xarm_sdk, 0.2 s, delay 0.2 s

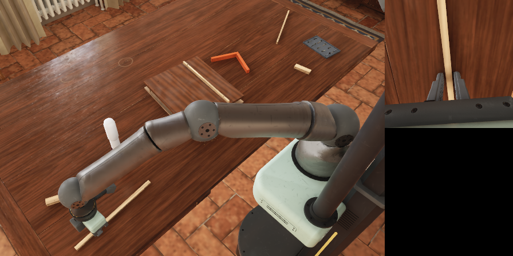R 363 627 13, 0 0 -100, -99 -11 0, 19. Base. Camera -122 673 963, 47 -43 -77, -67 -74 0
arm.set_servo_cartesian([363.4, 626.5, 13.2, -180.0, 0.0, -83.8])
arm.set_gripper_position(146)
base.move(0.0, 0.0, 0.0)

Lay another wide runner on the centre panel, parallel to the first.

arm.set_servo_cartesian([363.5, 626.7, 16.7, -180.0, 0.0, -83.9])
arm.set_gripper_position(2)
